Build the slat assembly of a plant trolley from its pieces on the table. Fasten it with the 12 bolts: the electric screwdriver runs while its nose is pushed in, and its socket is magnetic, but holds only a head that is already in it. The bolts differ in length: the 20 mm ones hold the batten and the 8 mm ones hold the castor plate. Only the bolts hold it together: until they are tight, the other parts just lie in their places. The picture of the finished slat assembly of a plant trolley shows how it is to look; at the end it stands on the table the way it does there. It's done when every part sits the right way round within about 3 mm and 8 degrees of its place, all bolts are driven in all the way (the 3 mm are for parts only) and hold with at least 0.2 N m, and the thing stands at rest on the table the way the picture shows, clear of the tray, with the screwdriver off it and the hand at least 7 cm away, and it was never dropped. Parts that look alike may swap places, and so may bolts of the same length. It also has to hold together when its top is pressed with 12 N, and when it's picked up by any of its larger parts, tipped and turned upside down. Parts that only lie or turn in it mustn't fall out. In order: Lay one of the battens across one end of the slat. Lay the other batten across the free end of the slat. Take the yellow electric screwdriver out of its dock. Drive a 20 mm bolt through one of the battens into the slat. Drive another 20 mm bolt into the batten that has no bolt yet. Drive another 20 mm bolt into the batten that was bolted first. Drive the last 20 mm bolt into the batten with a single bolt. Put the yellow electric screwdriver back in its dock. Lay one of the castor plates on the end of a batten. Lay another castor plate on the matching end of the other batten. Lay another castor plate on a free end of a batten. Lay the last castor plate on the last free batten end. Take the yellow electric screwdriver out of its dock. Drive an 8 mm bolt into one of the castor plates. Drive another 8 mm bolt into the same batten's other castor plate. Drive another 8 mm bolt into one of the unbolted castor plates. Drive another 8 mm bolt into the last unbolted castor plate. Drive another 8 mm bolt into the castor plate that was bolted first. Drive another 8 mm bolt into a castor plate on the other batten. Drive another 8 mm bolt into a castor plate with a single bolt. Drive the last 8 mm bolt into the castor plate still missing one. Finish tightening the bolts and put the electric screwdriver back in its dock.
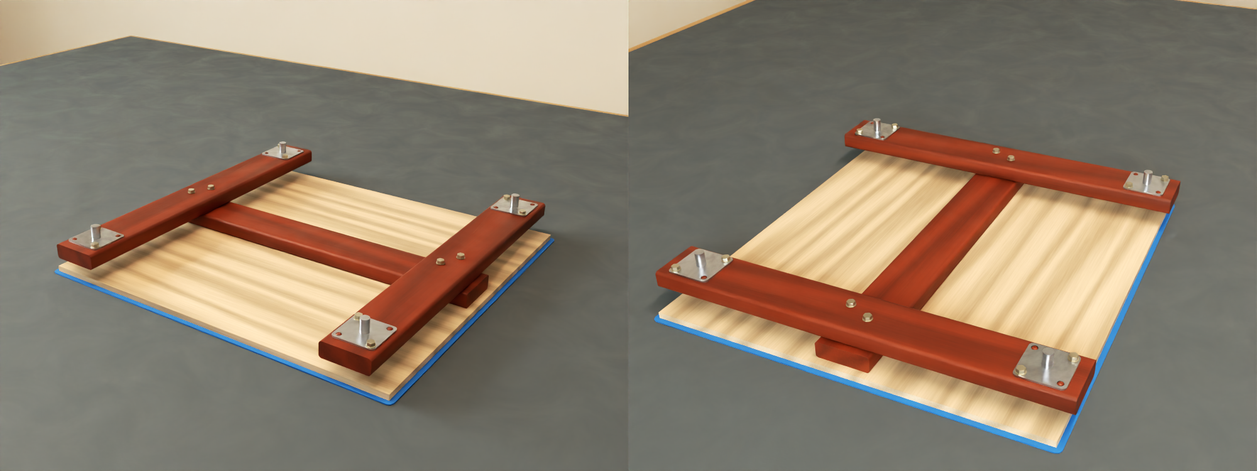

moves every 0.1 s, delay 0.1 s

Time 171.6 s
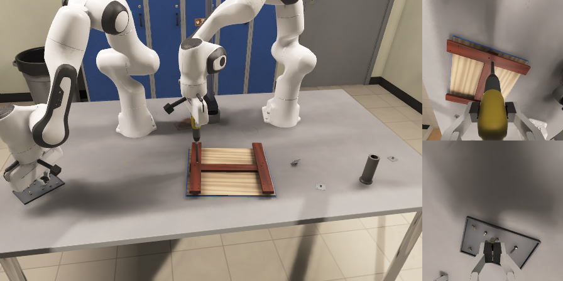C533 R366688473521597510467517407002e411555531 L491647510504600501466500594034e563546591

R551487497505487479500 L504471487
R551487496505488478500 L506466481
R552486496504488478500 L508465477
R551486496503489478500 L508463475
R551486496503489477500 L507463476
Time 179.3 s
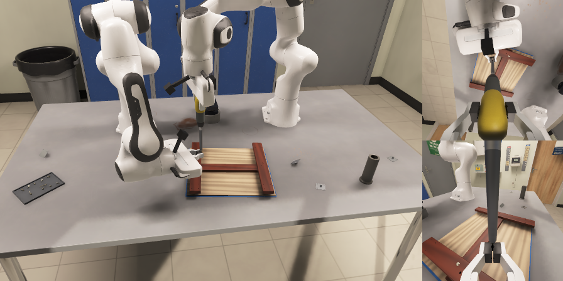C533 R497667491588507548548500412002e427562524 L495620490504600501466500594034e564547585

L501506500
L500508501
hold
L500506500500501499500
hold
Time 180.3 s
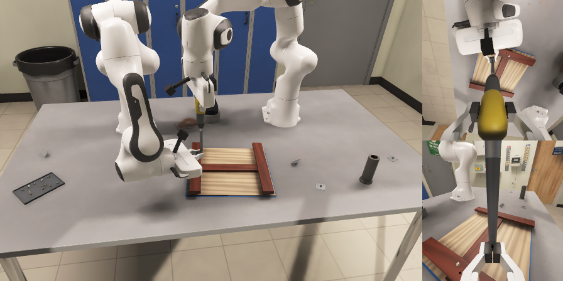C533 R497667491588507548548499412001e427562524 L496620490504600501466500594034e563548586

hold
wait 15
L500499500
L500498500
R499500500500500500514
R499500500500500500509
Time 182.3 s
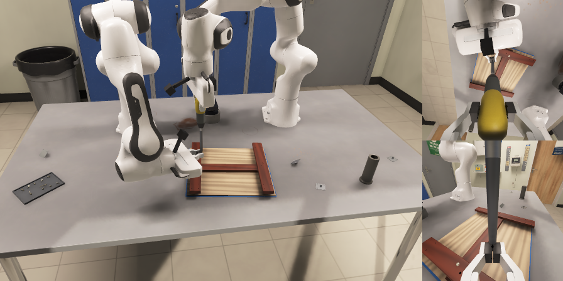C533 R497667491588507548548499412001e427561524 L495620490504600501466500594034e563548586

hold
hold
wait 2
R499500499 L500497500
R495500497 L500494500
R488499494 L504491501
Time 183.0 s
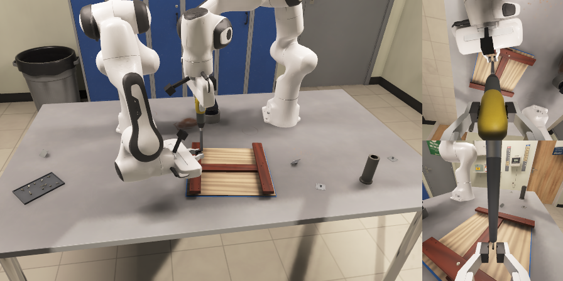C533 R497667490588507548548499412010e427562524 L495620490504600501466500594034e563547586

R481499490 L510491504
R474500488501500503500 L520495507
R466502489502500507500 L529501511
R459504491503501512500 L538508513
R453507493503502516500 L542512515
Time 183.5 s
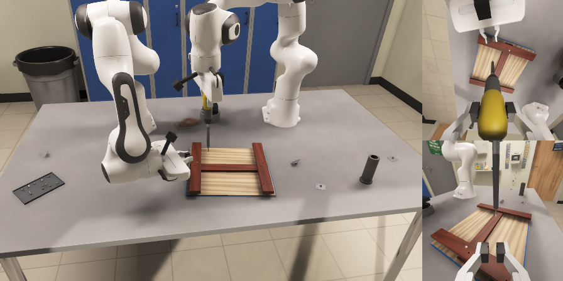C533 R486667486587511548548503412010e424561524 L503618493504600501467500594034e570544589

R451508495503502519500 L545514516
R448508495504503520500 L545514516
R449509495504504520500 L545514516
R448510495503505520500 L545515516
R449509495503505520500 L545515516
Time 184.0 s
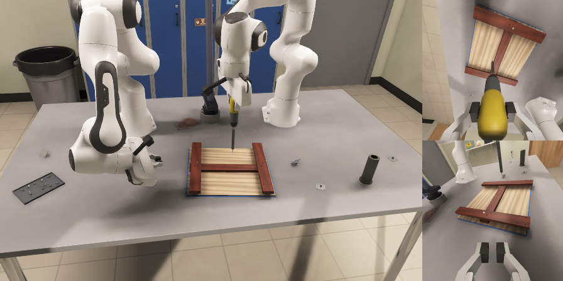C533 R459671482582535544538523411010e419556529 L526626501504600501467500594034e587538597

R448509495503506521500 L545514516
R448509495502507521500 L542514516
R448508495501507520500 L540515515e528500513
R449509494501508519500 L532516512
R449509494501509519500 L522515508
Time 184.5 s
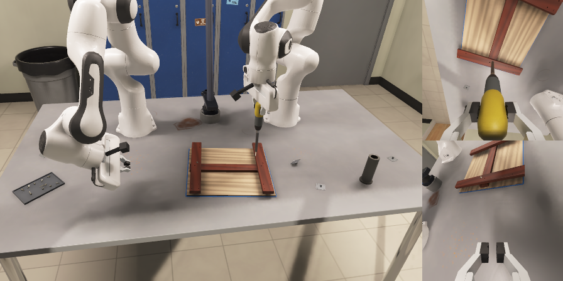C533 R429676479568563536513538409010e415551535 L551635511504600501467500594034e605537607

R448509495501509520500 L512513504
R447509495500509519500 L506509502
R448509495499510519500 L501505501
R447509495499511519500
R448509494498511518500
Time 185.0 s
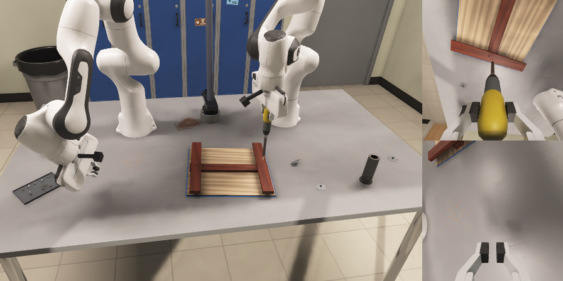C533 R401680476550583526482538409010e413550536 L556640513504600502467500594034e605537607

R447510495498512518500
R447509495497512518500
R448509495496512517500
R448509495496513517500
R447509494495513517500
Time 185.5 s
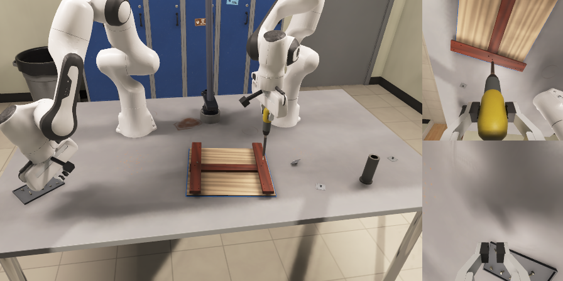C533 R373685473527596513452525416010e410553533 L555640513504600502467500594034e605537607

R449508494494513516500
R451509495494513515500
R458511496495511512500
R469513497496507509500
R482513498497504506500
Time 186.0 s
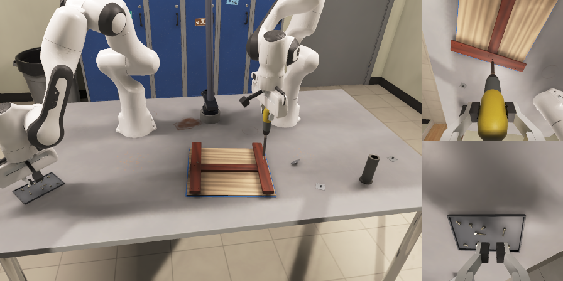C533 R348689471504600501431503428010e408559527 L555640513504600501467500594034e605537607

R494512498
R499508499
hold
hold
hold
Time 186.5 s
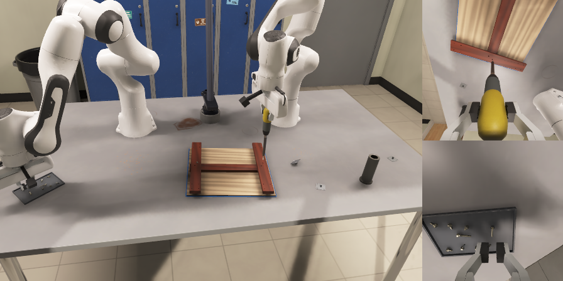C533 R345693470500600499429499429010e407561525 L555640513504600502467500594034e605537607

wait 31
L500500500
R500503500500502500500 L501502499
R500507500500504500500 L501505499
R499510501 L501506499
R499510501500503500500 L500505499
R500508501 L500504499
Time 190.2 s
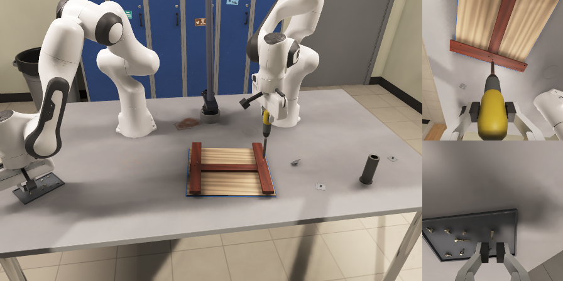C533 R345696470500600499427499432010e406564523 L556643512504600502467500594034e603537605

R501506500 L500503500
R500504500 L500502500
R500504500
R499503500 L500500499
R500502500 L501500500
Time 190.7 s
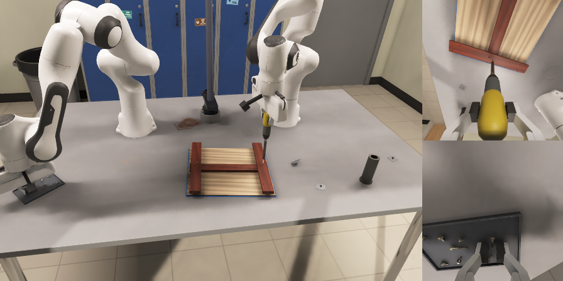C533 R345699470500600499426499433010e406565521 L556644512504600502467500594034e603537605

R500501500 L501500501
R500501500 L500500502
R499501500 L499500501
R500501500500500500490 L498500500
R500501500
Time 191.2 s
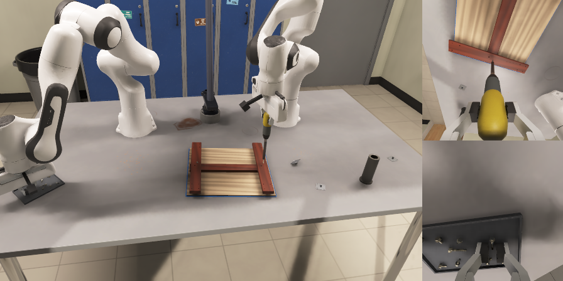C533 R345700470500600499426499433010e406565521 L556644512504600501467500594034e603537605

L500500499
L501500499
L501500500
hold
hold
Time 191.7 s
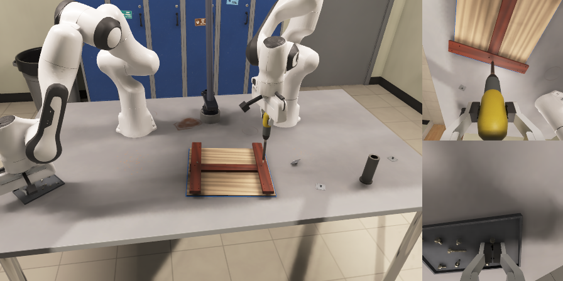C533 R345700470500600499426499433002e406566521 L556645512504600502467500594034e602537605

hold
hold
L500500500
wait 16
L500500500
L500502500
L500504500
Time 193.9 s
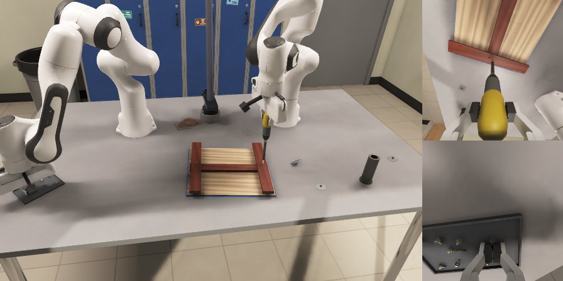C533 R345700470500600499426499433002e406566521 L556645512504600502467500594034e602537604

L500504500
L500503500
L500503500
L500503500
hold
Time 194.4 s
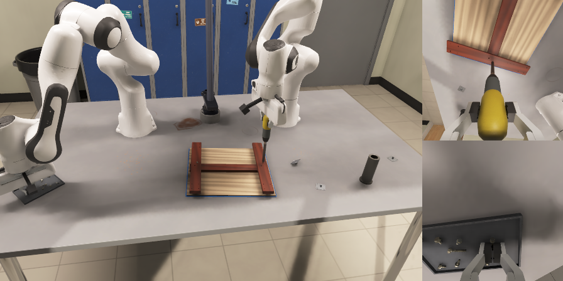C533 R345700470500600499426499433002e406566521 L556647512504600502467500594034e601537603

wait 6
L499500500
L499500501
L499500501
L499500500
hold
L501500500
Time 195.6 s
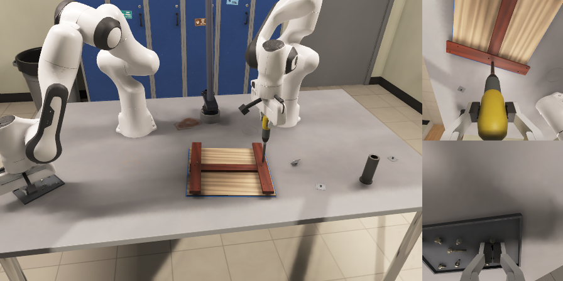C533 R345700470500600499426499433002e406566521 L555648512504600501467500594034e601537603

L502500500
hold
hold
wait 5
R500499500 L500501500
R500496500
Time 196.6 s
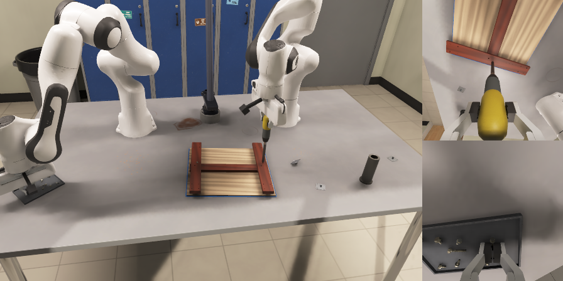C533 R345700470500600499426499433002e406566521 L556648512504600502467500594034e601537603

R501491500 L500502500
R506485501501498499500 L500504500
R513482501502496497500 L500505501
R524483502504494493500
R535486504505491490500 L501504501
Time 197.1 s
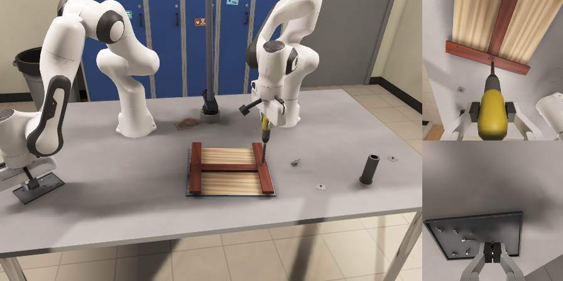C533 R349694471503600500428503430002e408561524 L556648512504600502467500594034e600537603

R545488504505488487500
R551489504505487485500
R553490504505486484500 L500504501
R554490505505486484500
R553491505504487483500
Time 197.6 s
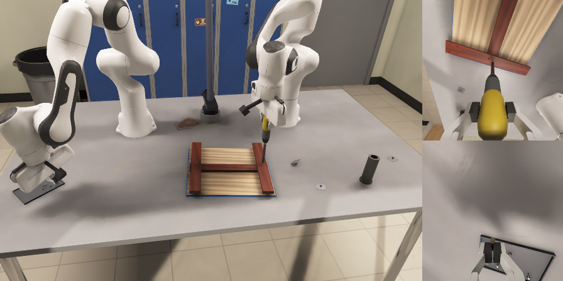C533 R374688473525596513449524417002e411554532 L556649512504600501467500594034e600537603

R553490505503487483500
R552491506503488482500
R552490505502488482500
R552491505501488482500
R552490504500489481500 L501504501
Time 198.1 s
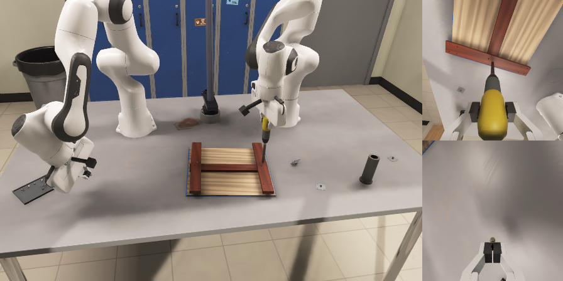C533 R404682477550582527483540410002e413551535 L556649512504600501467500594034e600537603

R552490504500490481500
R552490504500490481500 L500504500
R553490504499490480500 L500504500
R552490504499491480500
R551490504498492480500
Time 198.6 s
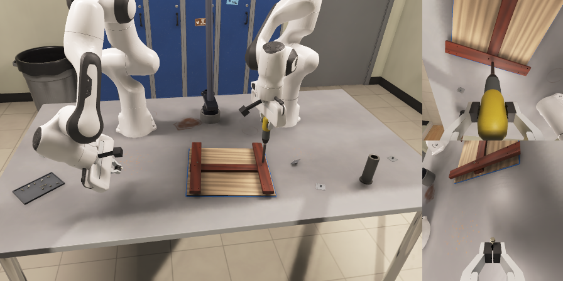C533 R429678479567564537512540409002e415552534 L556649512504600502467500594034e600537603

R551490505498493480500
R551490504497494479500
R552490503497494479500
R552490504497495479500
R552490505497496479500
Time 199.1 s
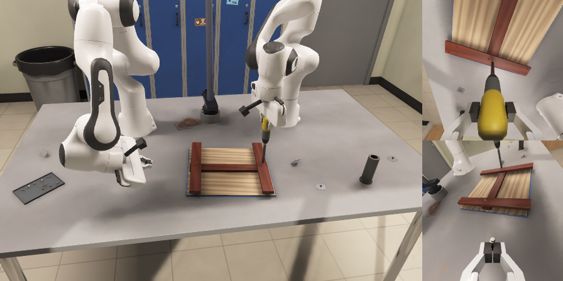C533 R459672482581537545538525411002e418556529 L556649512504600501467500594034e600537603

R551490503496497479500
R551490503496497479500
R549491505497498481500e511512488
R545493506497499484500
R537496507498500489500
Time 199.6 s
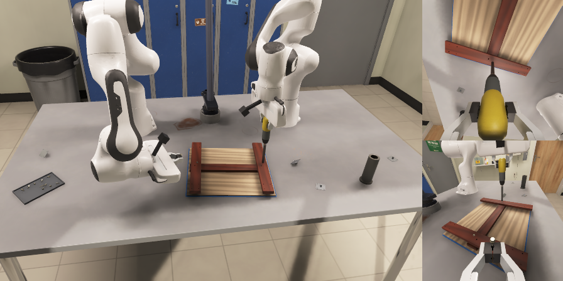C533 R484667485587511549549504413002e423561524 L556649512504600502467500594034e600537603

R529499509499501493500
R523500510
R519501510
R514501507
R508501503
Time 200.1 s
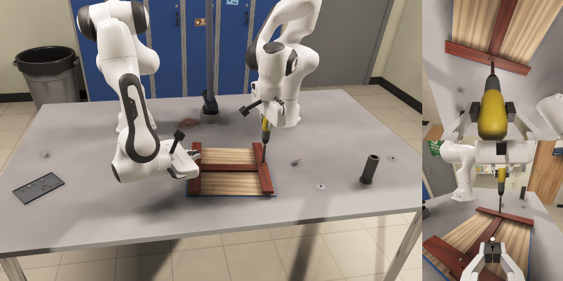C533 R496667490588506548548500412002e426562524 L556649512504600501467500594034e600537603

R504500501
R501500501
hold
hold
hold
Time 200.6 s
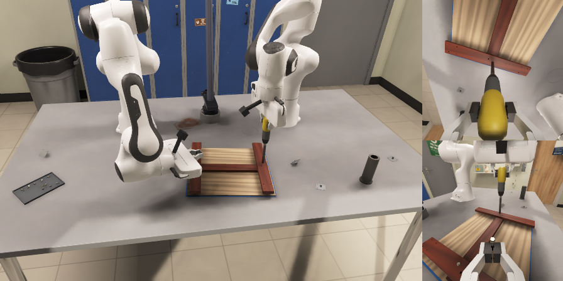C533 R497667491588507548548500412002e427562524 L556649512504600501467500594034e600537603

hold
hold
L501503501
hold
hold
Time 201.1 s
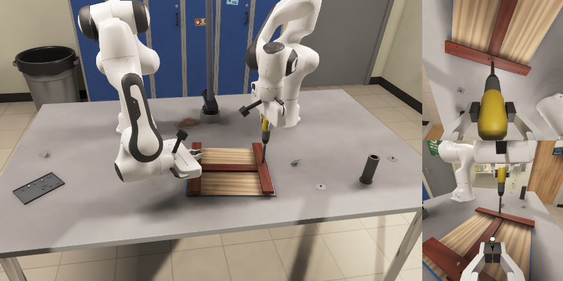C533 R497667491588507548548500412002e426562524 L556650513504600501467500594034e600537603

L500503500
hold
hold
hold
L500503500
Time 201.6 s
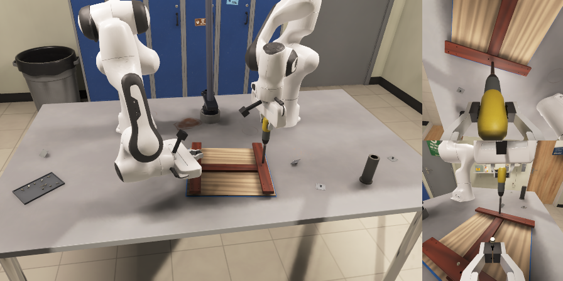C533 R497667491588507548548500412002e426562524 L556650512504600501467500594034e600537603

hold
hold
L500503501
L501504501
hold
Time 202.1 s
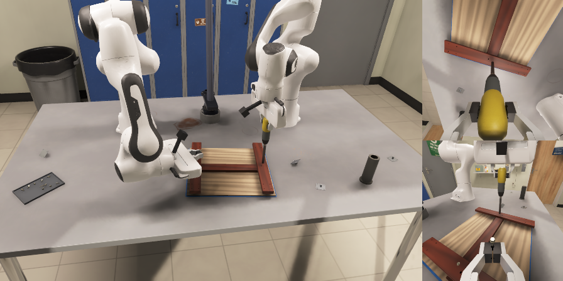C533 R497667491588507548548500412002e426562524 L556650512504600502466500594034e599537602

hold
hold
hold
L500504500
hold
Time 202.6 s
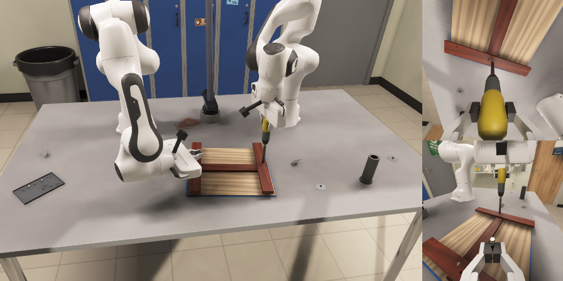C533 R497667491588507548548500412002e426562524 L556650512504600502467500594034e599537602

hold
hold
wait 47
L501501500
L501498500
L501497500
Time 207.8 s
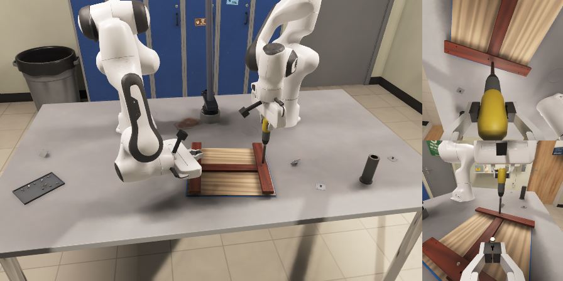C533 R497667491588507548548500412002e426562524 L556650512504600502467499594034e600537603

L500497500
L500496500
L499493499
L498489499
L491485497
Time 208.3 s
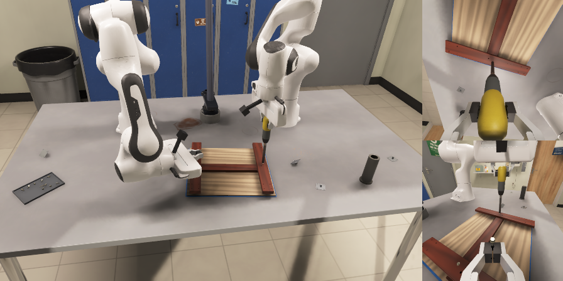C533 R497667491588506548548500412002e426562524 L556648512504600502467500594034e601537604

L482480494
L471475490
L462473487
L457472485
L455472484
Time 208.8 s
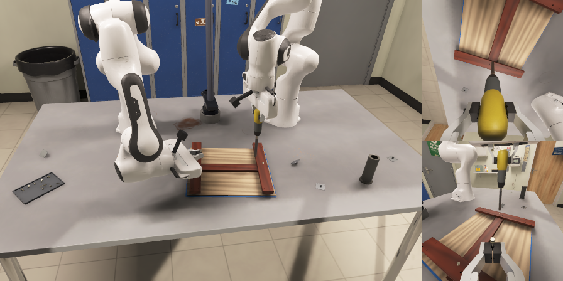C533 R497667491588507548548500412002e426562524 L542636507504600502466500594034e594537601

L454472484
L455472484
L456472484
L456473485
L457476486
